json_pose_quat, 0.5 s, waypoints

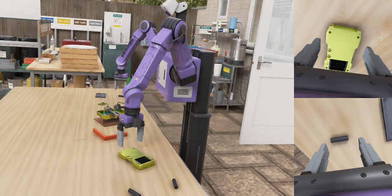R 327 -527 828, 0 1 -100, 96 -29 0, 66. L 363 480 832, 0 0 -100, -86 -51 0, 94. Base. Camera 514 1579 1320, -18 -95 -25, -98 17 7
{"right": {"position": [0.327, -0.527, 0.828], "rotation": [0.002, -0.802, -0.597, -0.003], "gripper": 0.066}, "left": {"position": [0.363, 0.480, 0.832], "rotation": [0.001, -0.870, 0.493, 0.001], "gripper": 0.094}, "base": [0.000, 0.000, 0.000]}

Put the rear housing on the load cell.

{"right": {"position": [0.326, -0.527, 0.823], "rotation": [-0.002, -0.804, -0.594, 0.000]}, "left": {"position": [0.362, 0.481, 0.778], "rotation": [0.001, -0.869, 0.494, 0.002]}}
